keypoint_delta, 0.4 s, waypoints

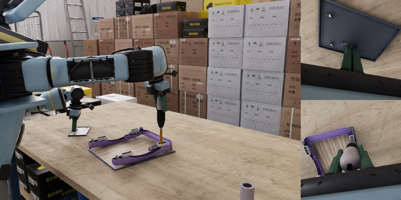R 41 301 1193, 17 98 13, 57 0 -82, 35. L -435 498 1528, -16 99 -1, 10 0 -100, 2. Base. Camera 514, 0 22 98, 100 2 0

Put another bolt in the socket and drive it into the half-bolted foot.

R500499500520500471479500529 L500501500499500505500500496 B500500500
